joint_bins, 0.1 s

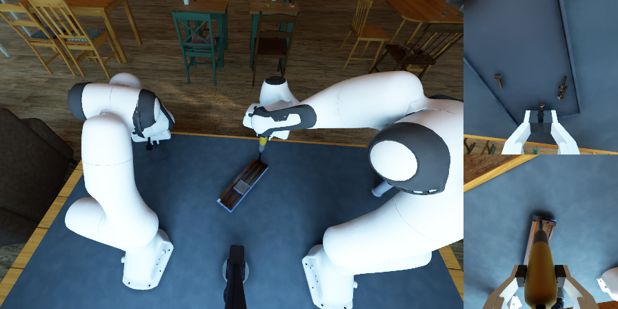R joints 5 6 26 128 -3 46 54, 519 -84 230, 0 0 -100, -35 -94 0, 34. L joints 7 36 -20 122 28 26 -23, 595 514 22, 0 0 -100, -22 98 0, 6. Camera -87 7 904, 58 5 -81, 9 -100 0

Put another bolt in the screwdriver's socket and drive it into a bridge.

128 125 128 125 130 133 127 0 128 129 128 127 128 128 128 26
